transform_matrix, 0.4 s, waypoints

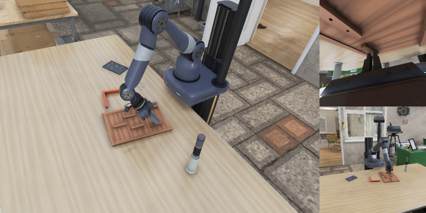R 369 169 798, -51 42 -75, -49 -86 -14, 6. Base. Camera 844 817 1641, -44 -59 -68, -84 54 8
matrix: 0.702 -0.495 -0.513 0.369 -0.300 -0.858 0.417 0.169 -0.646 -0.138 -0.751 0.798; gripper: 0.006
base: 0.000 0.000 0.000

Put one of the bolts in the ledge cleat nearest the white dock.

matrix: 0.702 -0.495 -0.513 0.369 -0.300 -0.858 0.417 0.170 -0.646 -0.139 -0.750 0.797; gripper: 0.020
